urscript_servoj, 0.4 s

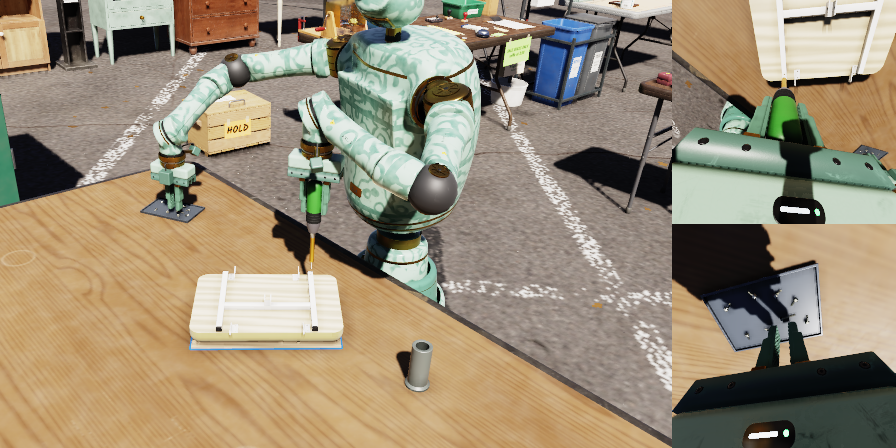R joints 87 37 -102 73 109 -81 18, 563 -267 32, 0 0 -100, -68 73 0, 14. L joints 80 53 -65 130 136 -132 -8, 384 217 218, 0 0 -100, 77 -64 0, 33. Torso joints 293. Base. Camera 963 1350 849, -43 -77 -47, -89 46 6
servoj([1.5113, 0.6516, -1.7814, 1.2811, 1.8964, -1.4111, 0.3124]) # right
rq_move(223) # right
servoj([1.3990, 0.9306, -1.1356, 2.2680, 2.3670, -2.3035, -0.1370]) # left
rq_move(178) # left
set_torso([0.293])
set_base([0.000, 0.000, 0.0000])

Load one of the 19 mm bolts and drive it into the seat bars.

servoj([1.3842, 0.9321, -1.1297, 2.2566, 2.3522, -2.3021, -0.1551]) # left
rq_move(201) # left
